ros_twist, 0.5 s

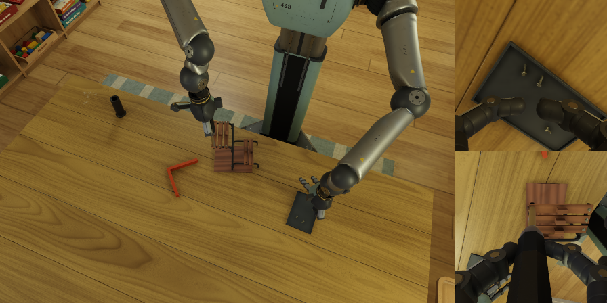R 550 -160 312, -9 10 -99, -89 -45 4, 21, tips 0 -20 144, 23 77 145, 0 19 144, -23 78 145. L 559 252 39, -9 -5 -99, 86 50 -11, 9, tips 0 14 129, 23 -103 129, 0 -12 131, -23 -103 129. Base. Camera 1106 123 1143, -50 -20 -85, -37 93 0

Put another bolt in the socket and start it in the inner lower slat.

right_twist: {linear: {x: 0.001, y: 0.002, z: 0.048}, angular: {x: -0.04, y: -0.05, z: 0.00}}
right_gripper: {position: 0.006}
right_thumb: {thumb_x: 0.000, thumb_y: 0.000, thumb_z: 0.000}
right_index: {index_x: 0.000, index_y: 0.000, index_z: 0.000}
right_middle: {middle_x: 0.000, middle_y: 0.000, middle_z: 0.000}
right_ring: {ring_x: 0.000, ring_y: 0.000, ring_z: 0.000}
left_twist: {linear: {x: 0.002, y: 0.000, z: -0.001}, angular: {x: 0.00, y: 0.00, z: 0.00}}
left_gripper: {position: 0.009}
left_thumb: {thumb_x: 0.000, thumb_y: 0.000, thumb_z: 0.000}
left_index: {index_x: 0.000, index_y: 0.000, index_z: 0.000}
left_middle: {middle_x: 0.000, middle_y: 0.000, middle_z: 0.000}
left_ring: {ring_x: 0.000, ring_y: 0.000, ring_z: 0.000}
cmd_vel: {linear: {x: 0.000, y: 0.000}, angular: {z: 0.000}}
